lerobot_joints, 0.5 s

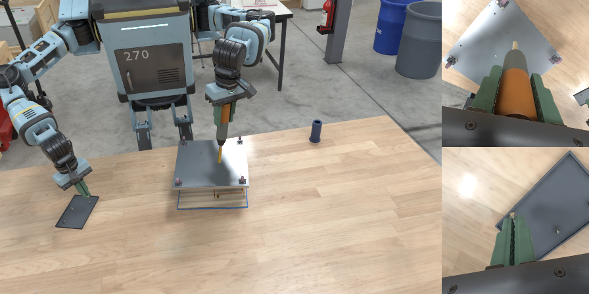R joints 87 47 -98 83 -93 58 -2, 516 -282 63, 7 18 -98, 62 -78 -10, 2. L joints 113 28 -91 64 -78 94 59, 589 201 343, -4 -11 -99, 38 -92 8, 34. Torso joints 487. Base. Camera 1445 56 927, -77 12 -62, 18 98 -4
{"right_j1.pos": 87.1, "right_j2.pos": 46.9, "right_j3.pos": -98.4, "right_j4.pos": 83.0, "right_j5.pos": -93.3, "right_j6.pos": 58.3, "right_j7.pos": -2.1, "right_grip.pos": 2, "left_j1.pos": 113.4, "left_j2.pos": 27.8, "left_j3.pos": -90.9, "left_j4.pos": 64.1, "left_j5.pos": -78.3, "left_j6.pos": 94.3, "left_j7.pos": 59.2, "left_grip.pos": 31, "t1.pos": 487.2, "forward.pos": 0.0, "left.pos": 0.0, "turn_left.pos": 0.0}

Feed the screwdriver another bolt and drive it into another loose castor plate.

{"right_j1.pos": 83.1, "right_j2.pos": 51.1, "right_j3.pos": -95.9, "right_j4.pos": 100.4, "right_j5.pos": -95.6, "right_j6.pos": 42.0, "right_j7.pos": -10.8, "right_grip.pos": 0, "left_j1.pos": 108.1, "left_j2.pos": 27.9, "left_j3.pos": -86.7, "left_j4.pos": 78.7, "left_j5.pos": -72.2, "left_j6.pos": 85.5, "left_j7.pos": 73.2, "left_grip.pos": 1, "t1.pos": 486.9, "forward.pos": 0.1, "left.pos": 0.1, "turn_left.pos": 0.0}
